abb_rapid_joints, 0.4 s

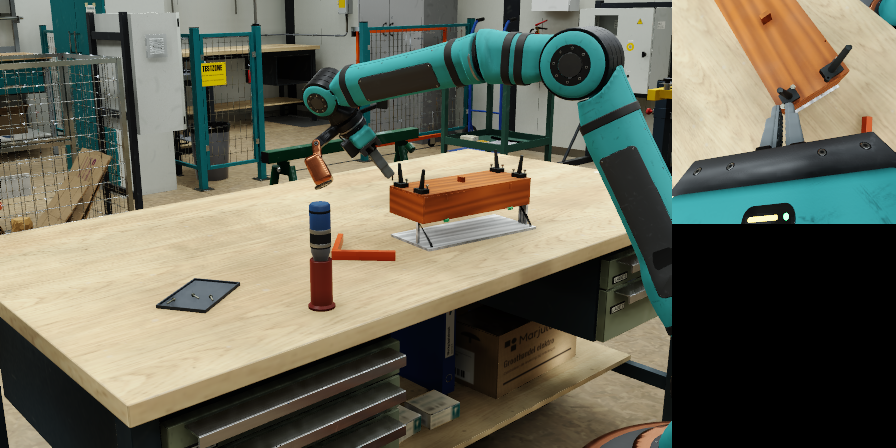R joints -20 23 80 -27 104 -46, 776 160 151, -24 -55 -80, -92 40 0, 6. Camera -587 1229 505, 80 -54 -26, -57 -82 -2
MoveAbsJ [-20.3,22.9,79.7,-27.0,103.7,-46.3], vmax, fine, tool0;
g_MoveTo 6.0;

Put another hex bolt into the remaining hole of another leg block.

MoveAbsJ [-20.1,22.4,80.6,-27.0,103.2,-46.3], vmax, fine, tool0;
g_MoveTo 0.0;
